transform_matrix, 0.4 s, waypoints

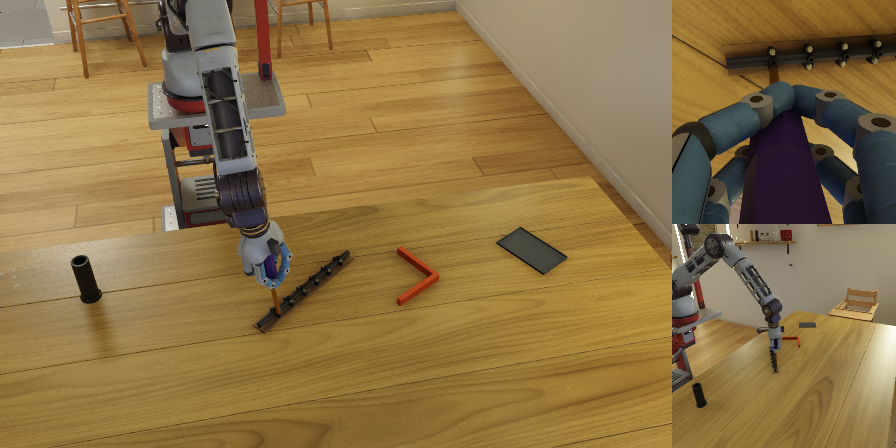R 808 100 145, -9 17 -98, -59 78 19, 0, tips 22 0 143, 18 9 146, -18 4 143, -18 -5 146. Base. Camera 1806 4 1125, -74 17 -64, 22 98 1
matrix: -0.803 -0.590 -0.086 0.808 -0.596 0.784 0.175 0.100 -0.036 0.191 -0.981 0.145; gripper: 0.000; thumb: 0.022 0.000 0.143; index: 0.018 0.009 0.146; middle: -0.018 0.004 0.143; ring: -0.018 -0.005 0.146
base: 0.000 0.000 0.000

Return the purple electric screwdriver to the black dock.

matrix: -0.807 -0.540 -0.238 0.827 -0.589 0.716 0.375 0.075 -0.032 0.443 -0.896 0.140; thumb: 0.018 0.020 0.130; index: 0.018 -0.028 0.121; middle: -0.018 -0.025 0.123; ring: -0.018 0.029 0.121
